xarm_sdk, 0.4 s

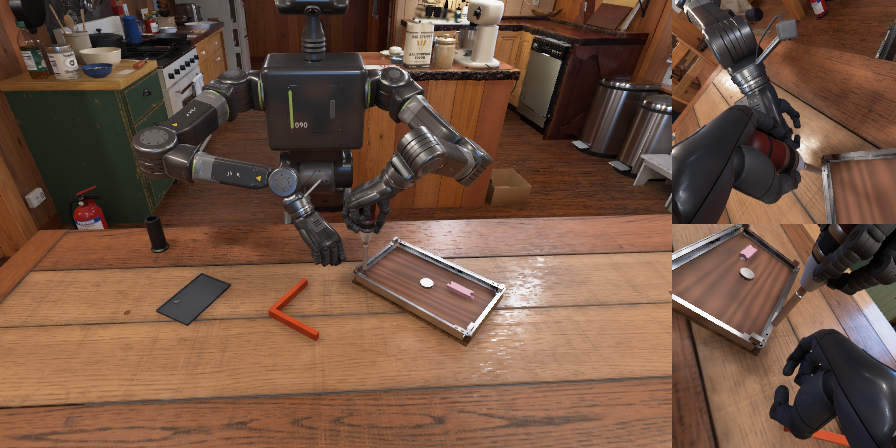R 438 22 59, -6 6 -100, 73 69 0, 5, tips 18 33 106, 18 61 107, 6 43 74, -10 40 66, -21 39 60. L 466 110 178, 0 3 -100, 35 93 3, 27, tips 16 -26 124, 24 -67 125, 6 -68 125, -10 -43 56, -22 -42 51. Base. Camera 1194 1 658, -84 5 -54, 5 100 0
right.set_servo_cartesian([438.3, 22.2, 59.4, -179.9, -4.8, 133.5])
right.set_gripper_position(42)
right.move_thumb(17.6, 32.6, 106.4)
right.move_index(18.3, 61.2, 107.4)
right.move_middle(6.1, 43.5, 74.3)
right.move_ring(-10.1, 39.9, 65.8)
right.move_little(-20.9, 39.3, 59.7)
left.set_servo_cartesian([466.1, 109.5, 177.6, 178.3, -0.5, 159.3])
left.set_gripper_position(237)
left.move_thumb(15.5, -25.9, 124.0)
left.move_index(24.2, -66.8, 125.4)
left.move_middle(5.9, -68.5, 124.6)
left.move_ring(-9.8, -43.0, 55.8)
left.move_little(-22.0, -41.6, 50.8)
base.move(0.0, 0.0, 0.0)

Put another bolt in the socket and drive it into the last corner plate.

right.set_servo_cartesian([438.3, 22.1, 59.5, -179.9, -4.7, 133.5])
right.set_gripper_position(41)
right.move_thumb(17.6, 32.4, 106.4)
right.move_index(18.3, 60.5, 107.5)
right.move_middle(6.1, 43.5, 74.0)
right.move_ring(-10.2, 39.8, 65.7)
right.move_little(-20.6, 39.2, 59.7)
left.set_servo_cartesian([462.8, 106.7, 165.7, 178.3, -0.5, 159.3])
left.set_gripper_position(109)
left.move_thumb(19.2, -55.9, 113.0)
left.move_index(21.0, -50.1, 119.5)
left.move_middle(5.6, -55.5, 119.5)
left.move_ring(-9.9, -43.2, 56.3)
left.move_little(-21.6, -41.5, 51.3)
base.move(-0.1, 0.0, 0.0)
